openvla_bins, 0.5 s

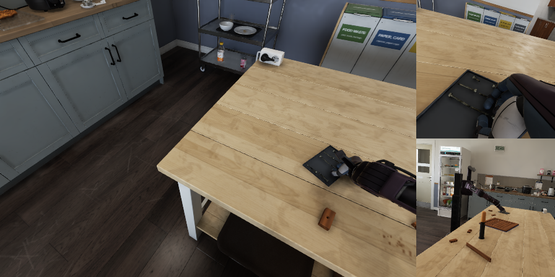R 407 98 642, -24 35 91, 81 -44 38, 4, tips 14 27 90, 15 51 92, 5 36 62, -8 34 55, -17 32 50. Base. Head 16 47. Camera 1298, 0 -68 -73

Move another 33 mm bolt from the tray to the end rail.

128 128 128 128 128 128 0 128 132 128 129 122 128 128 128 128 128 128 128 128 128 128 128 128 128 128 128
